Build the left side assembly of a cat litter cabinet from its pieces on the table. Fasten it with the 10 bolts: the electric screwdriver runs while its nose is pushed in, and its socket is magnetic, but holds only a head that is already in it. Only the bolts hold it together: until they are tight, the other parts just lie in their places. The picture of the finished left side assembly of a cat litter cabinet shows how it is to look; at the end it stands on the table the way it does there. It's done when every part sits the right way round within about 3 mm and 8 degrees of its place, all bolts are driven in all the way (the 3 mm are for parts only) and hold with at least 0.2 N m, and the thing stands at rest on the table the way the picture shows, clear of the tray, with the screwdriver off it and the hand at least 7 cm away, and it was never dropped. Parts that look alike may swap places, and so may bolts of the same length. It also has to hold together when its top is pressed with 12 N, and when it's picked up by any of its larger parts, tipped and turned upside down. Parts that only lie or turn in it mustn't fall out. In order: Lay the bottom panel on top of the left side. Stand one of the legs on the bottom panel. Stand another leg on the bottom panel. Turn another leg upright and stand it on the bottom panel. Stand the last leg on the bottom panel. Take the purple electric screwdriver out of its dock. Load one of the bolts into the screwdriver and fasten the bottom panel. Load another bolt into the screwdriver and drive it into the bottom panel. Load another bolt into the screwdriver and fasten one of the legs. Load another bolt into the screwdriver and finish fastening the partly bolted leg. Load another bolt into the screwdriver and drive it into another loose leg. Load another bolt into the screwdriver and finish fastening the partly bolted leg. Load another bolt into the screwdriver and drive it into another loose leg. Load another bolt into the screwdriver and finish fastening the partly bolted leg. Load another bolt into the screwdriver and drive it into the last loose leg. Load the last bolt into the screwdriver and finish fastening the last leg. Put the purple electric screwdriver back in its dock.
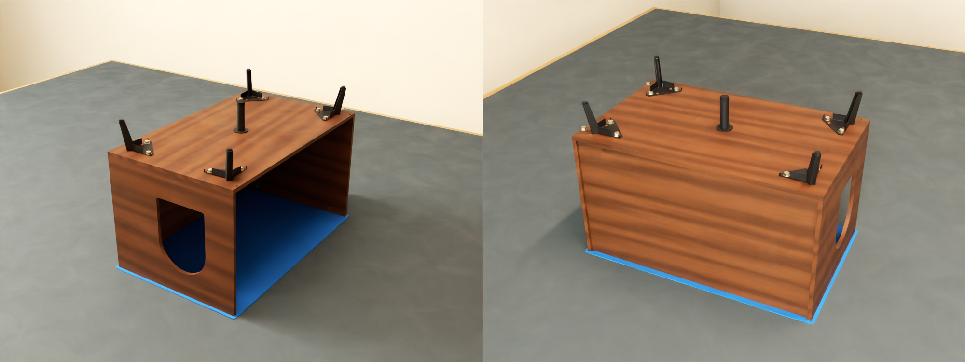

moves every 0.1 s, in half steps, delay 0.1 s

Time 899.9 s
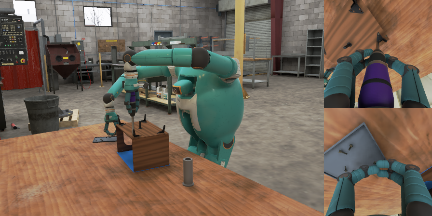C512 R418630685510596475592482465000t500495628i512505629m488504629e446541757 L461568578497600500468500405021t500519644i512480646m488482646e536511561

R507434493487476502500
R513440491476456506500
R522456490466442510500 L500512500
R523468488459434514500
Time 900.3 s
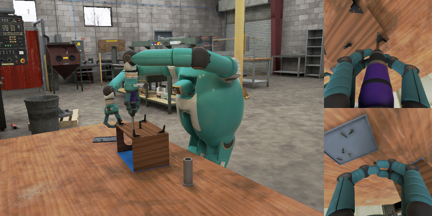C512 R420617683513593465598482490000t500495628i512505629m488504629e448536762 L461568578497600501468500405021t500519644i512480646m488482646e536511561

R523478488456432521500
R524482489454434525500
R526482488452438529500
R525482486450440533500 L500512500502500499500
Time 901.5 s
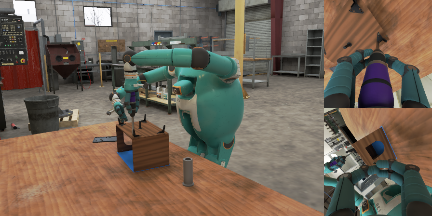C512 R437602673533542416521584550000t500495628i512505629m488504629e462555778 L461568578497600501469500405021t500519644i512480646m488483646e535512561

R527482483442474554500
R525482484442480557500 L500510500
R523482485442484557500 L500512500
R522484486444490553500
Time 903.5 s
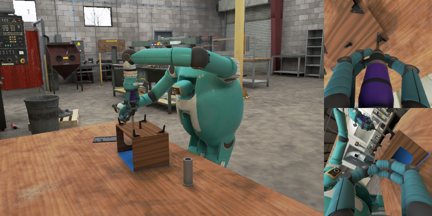C512 R446594667537499407447582478000t500495628i512505629m488504629e478586773 L461566578498600501469501405021t500520644i512480646m488482646e535511561

L503428501
L499440513
L494460530
L488484558
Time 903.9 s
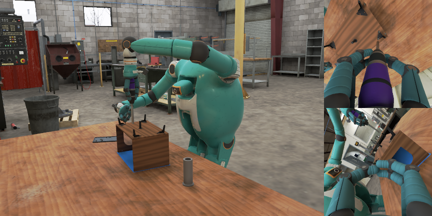C512 R447594667537499407447582478000t500495628i512505629m488504629e478585773 L461553580497600501469500405021t500520644i512480646m488482646e535505563

L483494585
L482500600
L481500603
L481502603
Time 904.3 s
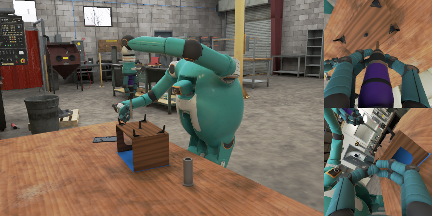C512 R446594667537499407447582478000t500495628i512505629m488504629e478585773 L457551598498600501469500405021t500520644i512481646m488482646e529503569

L479500604
L478500605
L477500608
L477500608
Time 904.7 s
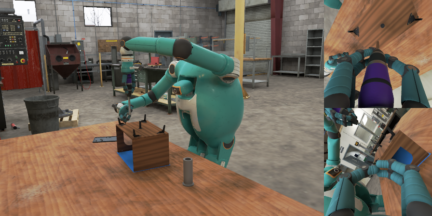C512 R446594667537499407447582478000t500495628i512505629m488504629e478585773 L453552620498600501469500405021t500520644i512481646m488482646e520502581

L477498608
L479498607
L480500608
L479498607
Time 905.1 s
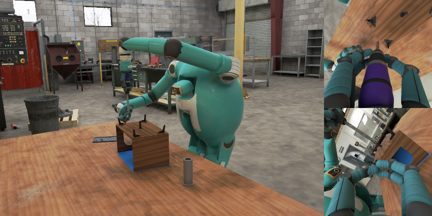C512 R446594667537499407447582478000t500495628i512505629m488504629e478585773 L448552644498600501469500405021t500520644i512481646m488482646e511501598

L477496603
L483500587
L488508570
L493518540
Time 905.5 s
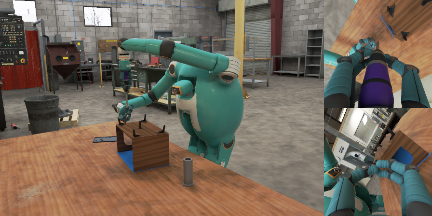C512 R446594667537499407447582478000t500495628i512505629m488504629e478585773 L444552664498600501469500405021t500520644i512481646m488482646e506502618

L496528517
L499522503
L500510500
hold
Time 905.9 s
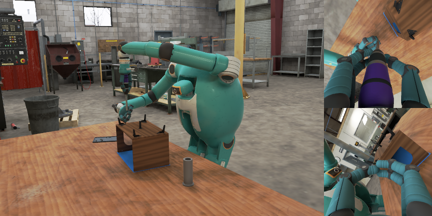C512 R446594667537499407447582478000t500495628i512505629m488504629e478586773 L443557668498600501469500405021t500520644i512481646m488482646e504505623

hold
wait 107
L503498501
L504502499
L506504498
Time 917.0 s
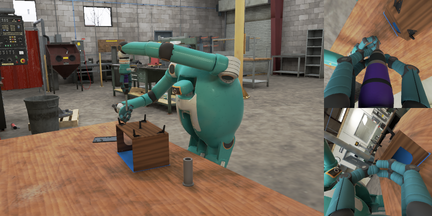C512 R446594667537499407447582478000t500495628i512505629m488504629e478586773 L443557668498600501469500405021t500520644i512481646m488482646e505505623

L506506498
L503506498
hold
L502502499
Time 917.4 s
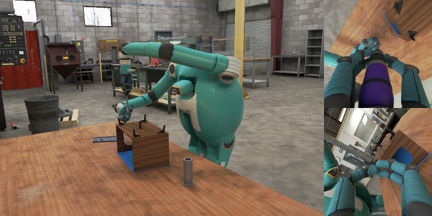C512 R447594667537499407447582478000t500495628i512505629m488504629e478585773 L444558668498600501469500405021t500520644i512481646m488482646e504505621

hold
L500498500
hold
hold
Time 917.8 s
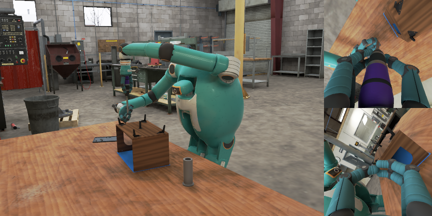C512 R447594667537499407447582478000t500495628i512505629m488504629e478586773 L444559667498600501469500405021t500520644i512481646m488482646e504505621

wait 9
L500500500
L500502500
L500504500
hold
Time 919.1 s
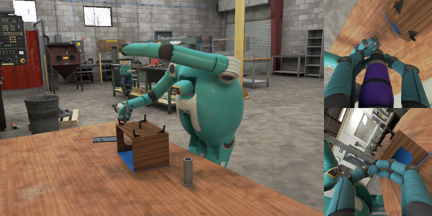C512 R446594667537499407447582478000t500495628i512505629m488504629e478585773 L444559668498600501469500405021t500520644i512481646m488482646e504506621

L500502500500508500500
L500500500500530500500
L500498500500548500500
L503496501500554500500
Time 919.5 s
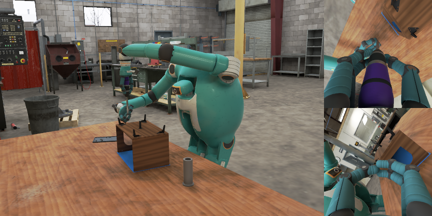C512 R447594667537499407447582478000t500495628i512505629m488504629e478586773 L444560668498600501455500411021t500520644i512481646m488482646e504506621

L501498502500554500500
L501498502500554500500
L498500501500554500500
L500498500500554500500
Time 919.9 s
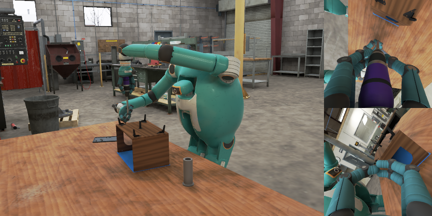C512 R447594667537499407447582478000t500495628i512505629m488504629e478586773 L445560668499600502424500435021t500520644i512481646m488482646e504507620

L502498499500554500500
L504498499500556500500
L503498501500554500500
L501498502500554500500
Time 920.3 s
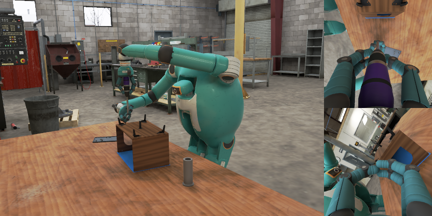C512 R447594667537499407447582478000t500495628i512505629m488504629e478585773 L445560668500600503404500471021t500520644i512481646m488482646e504508620

L499498503500554500500
L498498501500556500500
L500498500500554500500
L502498499500554500500
